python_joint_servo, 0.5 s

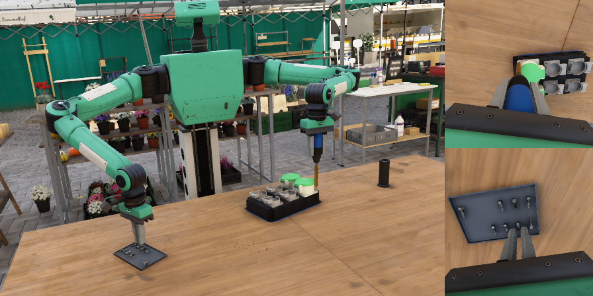R joints 73 57 -101 90 -101 64 97, 577 -392 31, 0 0 -100, -87 -50 0, 9. L joints 76 54 -82 110 82 -89 55, 545 269 205, -1 -2 -100, 0 -100 2, 36. Torso joints 677. Base. Camera 1671 -445 600, -92 29 -27, 32 94 -7
right.servo_j([1.273, 0.992, -1.770, 1.574, -1.755, 1.124, 1.692])
right.gripper.move(0.009)
left.servo_j([1.331, 0.948, -1.432, 1.913, 1.436, -1.551, 0.956])
left.gripper.move(0.036)
torso.move(0.677)
base.move(0.000, 0.000, 0.000)

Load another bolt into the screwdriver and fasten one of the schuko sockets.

right.servo_j([1.245, 0.976, -1.774, 1.549, -1.767, 1.097, 1.697])
left.servo_j([1.316, 0.945, -1.436, 1.911, 1.422, -1.538, 0.956])
left.gripper.move(0.000)
